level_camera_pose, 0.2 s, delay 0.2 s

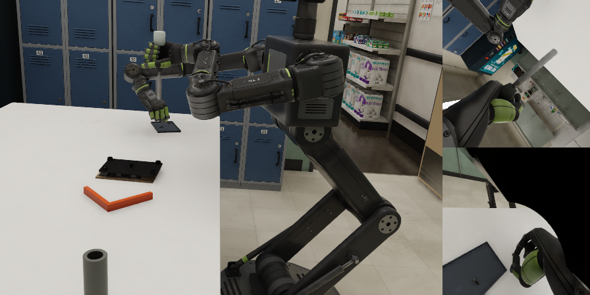R -204 461 1648, 17 97 18, 73 0 -69, 0, tips 18 41 106, 19 54 107, 7 45 64, -10 43 57, -22 41 52. L -243 188 1387, -83 5 -56, 55 -12 -82, 0, tips 34 -65 102, 20 -39 68, 6 -37 68, -9 -32 64, -22 -30 62. Base. Camera 507, 2 31 95, 100 -7 0
R449615662517597518573500431000t500500500i500500500m500500500r500500500l500500500 L439547597417505444555488418000t500500500i500500500m500500500r500500500l500500500 B500500500

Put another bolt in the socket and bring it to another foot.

R450612657534591523557500418000t500502499i500497498 Lt499498498i501493488m500494490r499489489l499489487
